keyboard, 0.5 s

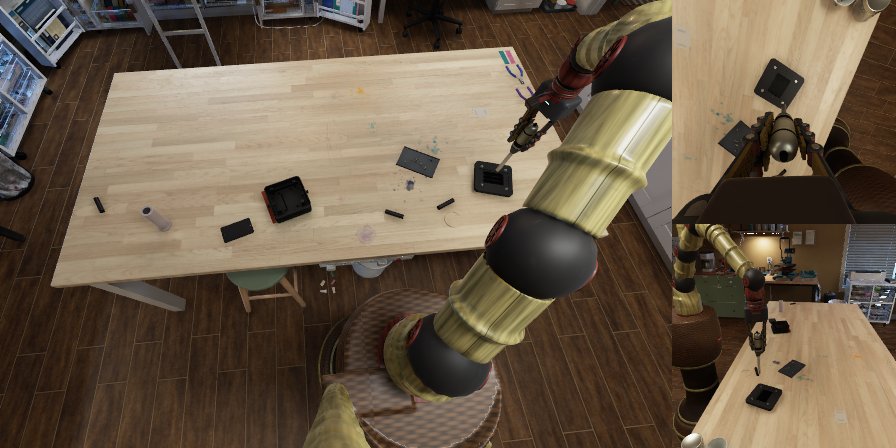R 547 705 594, 0 100 -1, 39 -1 -92, 32. Base. Camera 975, 0 91 42, 100 0 0

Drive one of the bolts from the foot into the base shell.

> a2 f60 w1 x32
